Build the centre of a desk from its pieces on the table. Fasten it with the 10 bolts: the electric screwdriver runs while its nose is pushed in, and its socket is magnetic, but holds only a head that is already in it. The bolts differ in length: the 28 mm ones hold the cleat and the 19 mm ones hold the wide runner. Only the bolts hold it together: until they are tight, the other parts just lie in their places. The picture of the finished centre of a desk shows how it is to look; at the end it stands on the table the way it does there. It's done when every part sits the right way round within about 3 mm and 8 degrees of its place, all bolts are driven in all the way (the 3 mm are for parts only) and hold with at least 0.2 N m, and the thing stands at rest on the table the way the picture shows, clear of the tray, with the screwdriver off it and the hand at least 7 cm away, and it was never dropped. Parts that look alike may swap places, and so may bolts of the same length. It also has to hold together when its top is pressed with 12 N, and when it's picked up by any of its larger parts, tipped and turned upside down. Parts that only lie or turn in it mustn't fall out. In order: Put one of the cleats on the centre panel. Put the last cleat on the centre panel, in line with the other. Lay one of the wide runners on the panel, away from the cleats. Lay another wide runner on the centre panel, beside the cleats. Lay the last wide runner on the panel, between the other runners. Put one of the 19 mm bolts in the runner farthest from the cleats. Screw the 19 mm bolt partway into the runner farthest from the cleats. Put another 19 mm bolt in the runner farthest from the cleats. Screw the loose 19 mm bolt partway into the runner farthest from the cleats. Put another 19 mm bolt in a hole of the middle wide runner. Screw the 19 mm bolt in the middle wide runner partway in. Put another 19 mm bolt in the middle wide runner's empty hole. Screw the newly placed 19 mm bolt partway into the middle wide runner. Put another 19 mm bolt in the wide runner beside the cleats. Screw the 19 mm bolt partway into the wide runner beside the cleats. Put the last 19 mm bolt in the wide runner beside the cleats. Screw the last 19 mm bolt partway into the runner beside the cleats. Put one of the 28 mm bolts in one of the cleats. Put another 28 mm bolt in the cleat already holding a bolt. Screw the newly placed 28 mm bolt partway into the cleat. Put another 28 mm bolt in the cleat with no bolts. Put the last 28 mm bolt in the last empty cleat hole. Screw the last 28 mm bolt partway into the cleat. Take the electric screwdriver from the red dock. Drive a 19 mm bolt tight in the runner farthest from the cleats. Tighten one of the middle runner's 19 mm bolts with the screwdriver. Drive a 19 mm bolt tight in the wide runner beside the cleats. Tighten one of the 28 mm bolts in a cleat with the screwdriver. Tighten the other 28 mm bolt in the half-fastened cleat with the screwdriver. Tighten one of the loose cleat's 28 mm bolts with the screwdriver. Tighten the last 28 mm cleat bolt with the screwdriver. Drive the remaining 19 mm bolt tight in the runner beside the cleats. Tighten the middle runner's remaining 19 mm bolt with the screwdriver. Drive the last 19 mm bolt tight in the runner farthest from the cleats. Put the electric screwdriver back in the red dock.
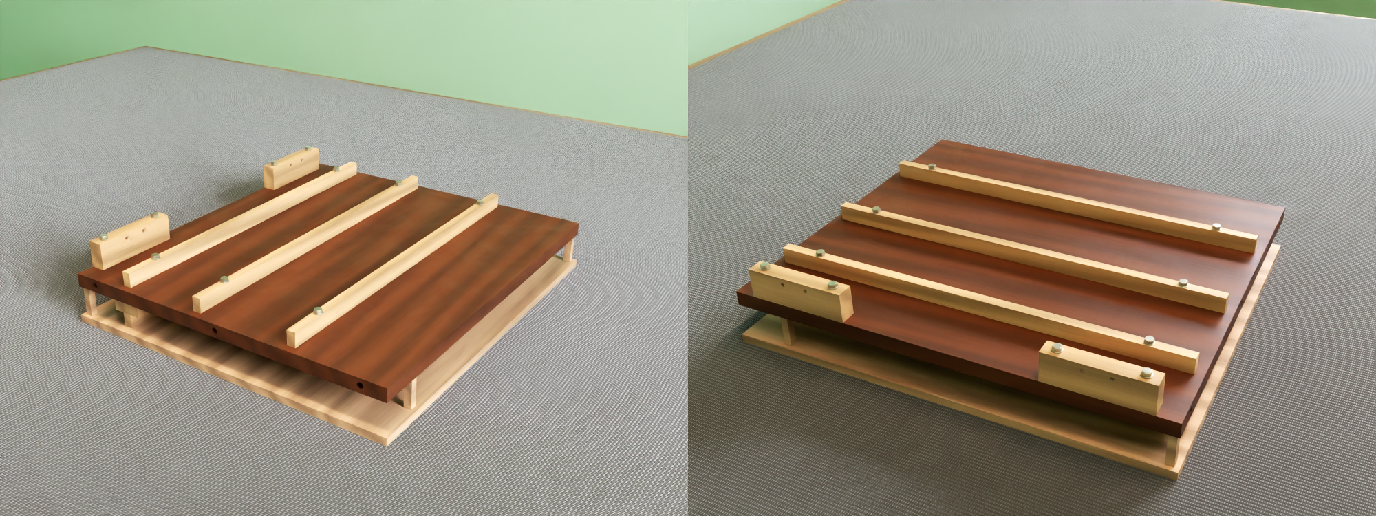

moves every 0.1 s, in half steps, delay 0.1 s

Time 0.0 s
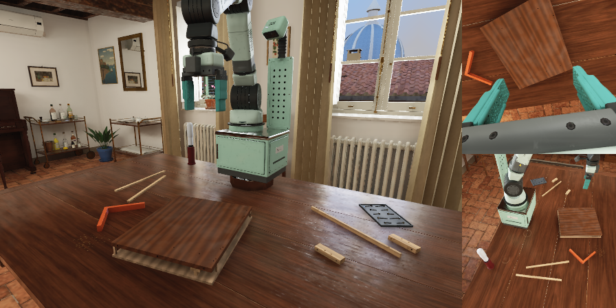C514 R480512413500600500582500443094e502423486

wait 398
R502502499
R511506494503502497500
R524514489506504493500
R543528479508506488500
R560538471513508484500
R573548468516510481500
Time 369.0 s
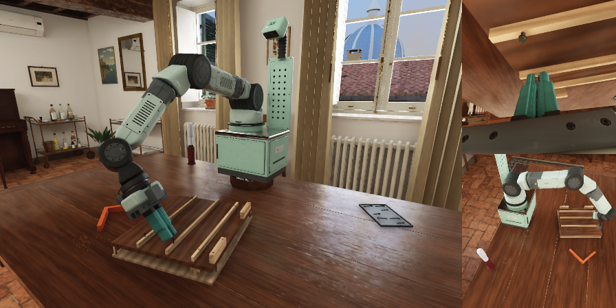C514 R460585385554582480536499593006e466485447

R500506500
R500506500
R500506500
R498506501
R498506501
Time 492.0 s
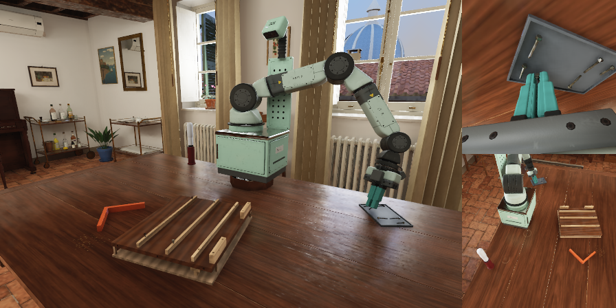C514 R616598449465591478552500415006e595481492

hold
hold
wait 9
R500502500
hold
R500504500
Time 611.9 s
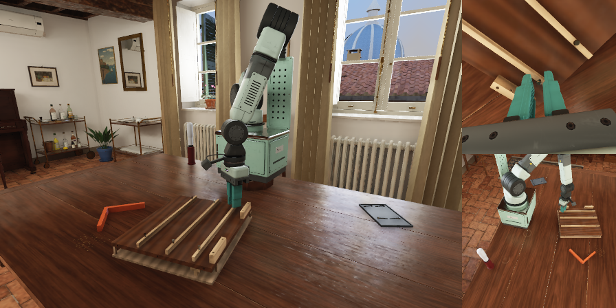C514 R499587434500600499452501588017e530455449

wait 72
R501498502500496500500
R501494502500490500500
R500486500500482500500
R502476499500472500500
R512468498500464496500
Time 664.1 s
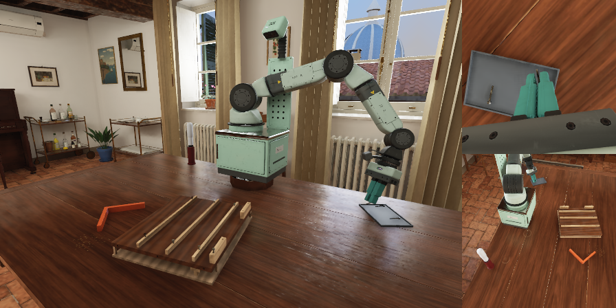C514 R617595453463592484462501592006e594479490

R499510496499478503500
R499512498
R500512500500496500500
R500508500
R498506501
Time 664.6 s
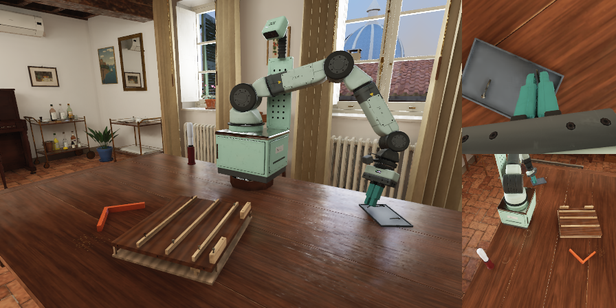C514 R617598452465591478448500586006e595480492

R500504500
hold
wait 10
R500502500
hold
R500502500
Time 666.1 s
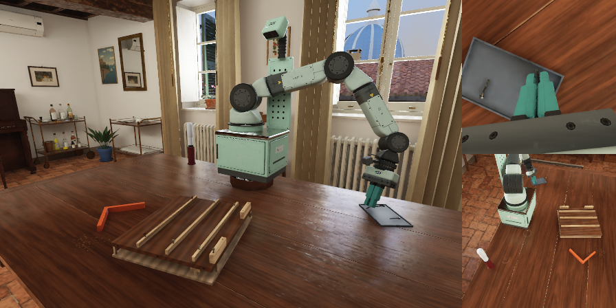C514 R617598452465591478448500586006e595480492

R500502500
R500504500
R500504500
hold
R500502500
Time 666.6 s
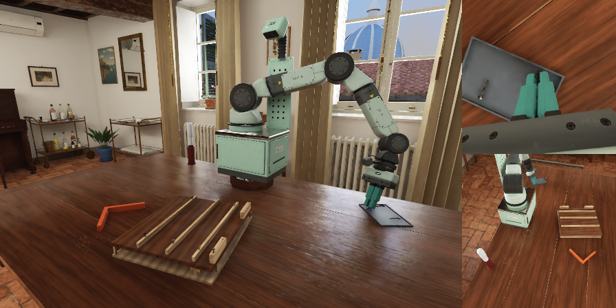C514 R617599452465591478448500586006e595481492

hold
hold
R500504500
hold
R500502500
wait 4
Re490498474
R500502500500500500507
hold
hold
hold
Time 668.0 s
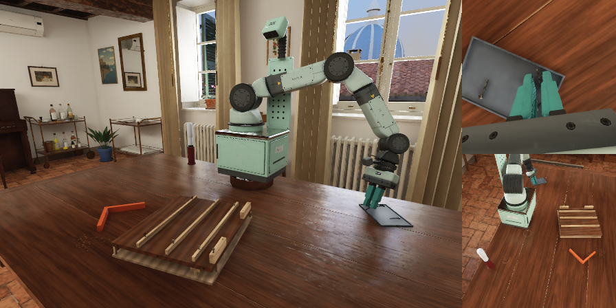C514 R617599452465591478448500586013e594481489

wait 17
Re496500489
Re486500469
Re481502456
Re478504453
Re475506452
Re475510452
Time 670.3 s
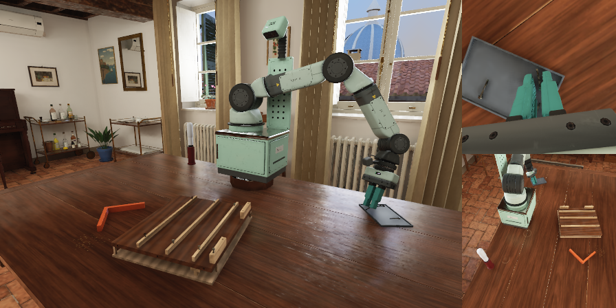C514 R617599452465591478448500586013e590481481

Re476512454
R497498499
R497494499
R500484500497500503500
R503478501493500509500
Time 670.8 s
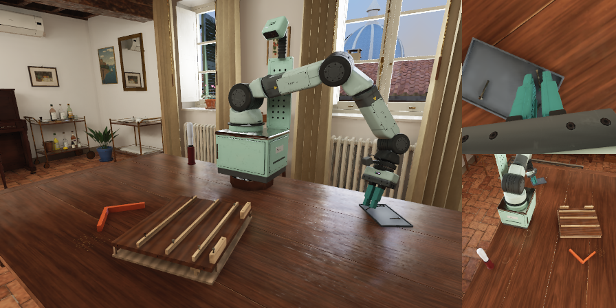C514 R616598452465591478448500586013e585482473

R505478502486500520500
R503482501480500531500
R504488505476498539500
R506494504471498543500
R505500502473498540500
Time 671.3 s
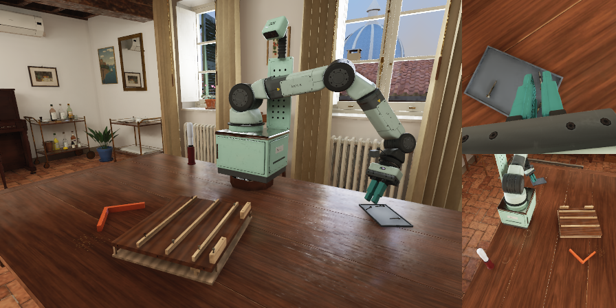C514 R617593452446577466448501585013e593489482

R503504501479498534500
R498508501486498525500
R496510500490498514500
R497508497
R497506499
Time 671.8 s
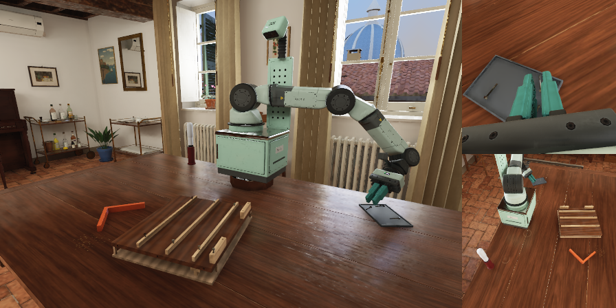C514 R617594453429553454447501585013e599509492

R499502498
hold
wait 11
R500502500
hold
R500504500
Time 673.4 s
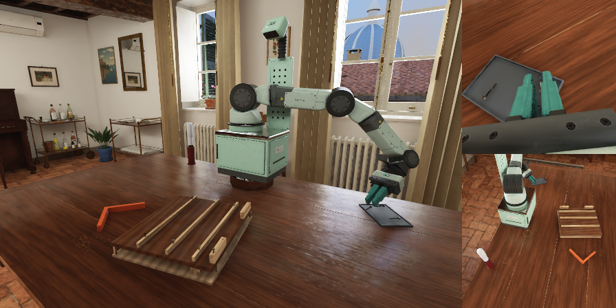C514 R617595453429553454446501584013e599510492

R500504500
R500504500
hold
R500504500
hold
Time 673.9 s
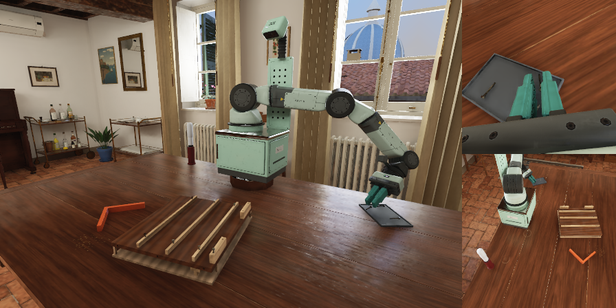C514 R617596453429553454446501584013e599511493

R500502500
R500502500
hold
R500502500
R500502500
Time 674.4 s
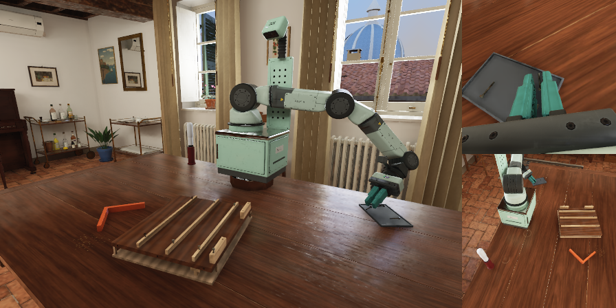C514 R617597453429553454446501584013e599512493

R500504500
R502504499
R500504500
R500504500
hold
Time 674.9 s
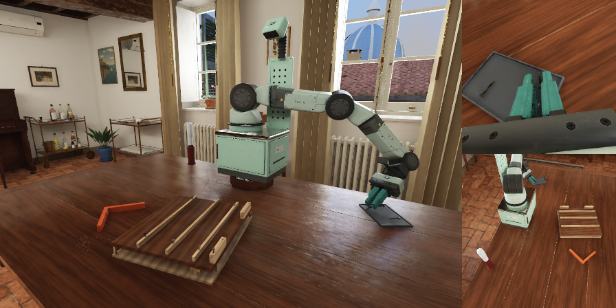C514 R617598453428553454446501584013e599513493

hold
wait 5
R498504501500500500497
hold
hold
hold
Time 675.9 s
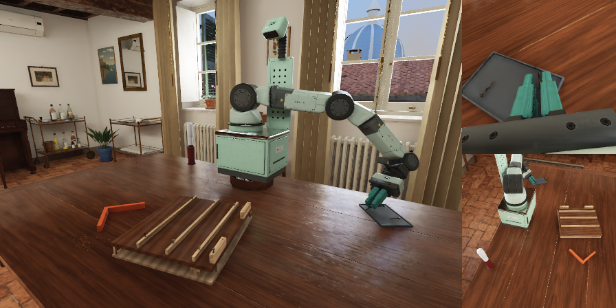C514 R617598453428552454446501584010e599513493

R500504500501500497497
hold
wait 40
R500502500
R500496500
R497488499
